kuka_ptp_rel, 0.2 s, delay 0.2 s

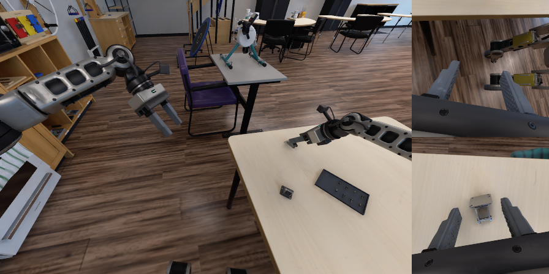R joints 66 51 -83 57 -73 41 -40, 613 -359 55, 49 32 -81, 55 -83 0, 60. L joints 75 45 -68 87 -63 89 -54, 445 136 230, -26 -58 -77, -96 17 21, 61. Torso joints 402. Base. Head 5 45. Camera 121 7 518, 70 6 -71, 9 -100 0

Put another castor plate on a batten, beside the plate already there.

R: PTP_REL {A1 -0.96, A2 -3.22, A3 0.80, A4 -4.65, A5 0.98, A6 -0.11, A7 -2.54}
